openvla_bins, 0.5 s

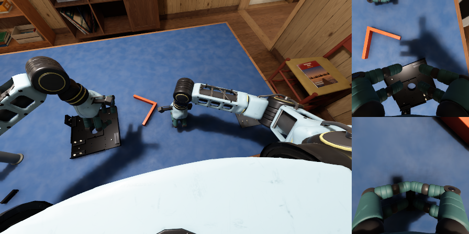R 2 12 663, -12 46 88, -23 -87 43, 0, tips 19 -5 108, 19 5 108, -19 12 109, -19 -11 108. L -244 5 500, 20 45 87, -11 89 -44, 26, tips 19 21 109, 19 -21 109, -19 -21 109, -19 21 109. Base. Camera 1361, 0 -44 -90

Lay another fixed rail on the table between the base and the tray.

127 128 128 130 127 126 57 128 110 133 128 147 136 128 144 135 128 111 135 128 128 128 128 128 128 59 128 128 128 128 128 128 128 128 128 128 128 128 128 128 128
